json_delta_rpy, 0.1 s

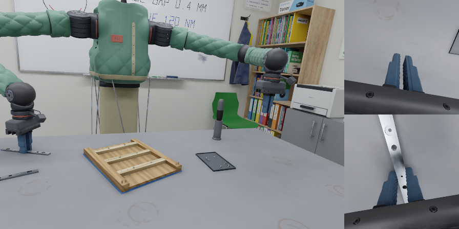R 576 -408 14, 0 0 -100, 92 -40 0, 15. L 759 522 203, -1 0 -100, -7 -100 0, 7. Camera 1452 -152 362, -91 33 -23, 33 94 7

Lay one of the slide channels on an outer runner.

{"right": {"position": {"x": 0.0, "y": -0.2, "z": 13.9}, "grip": 0.00}, "left": {"position": {"x": 0.3, "y": -0.1, "z": -0.2}, "grip": 0.08}}
